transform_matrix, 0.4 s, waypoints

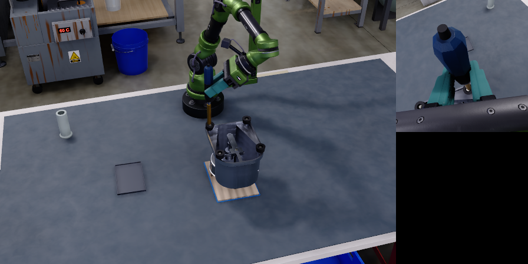R 380 -75 341, -19 -75 -64, -97 26 0, 28. Camera 1641 -423 1209, -76 19 -62, 25 97 -2
matrix: -0.167 -0.967 -0.195 0.380 -0.614 0.256 -0.746 -0.075 0.771 -0.005 -0.636 0.341; gripper: 0.028

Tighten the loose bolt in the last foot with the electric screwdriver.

matrix: -0.160 -0.966 -0.201 0.379 -0.612 0.257 -0.748 -0.076 0.774 0.003 -0.633 0.341; gripper: 0.000
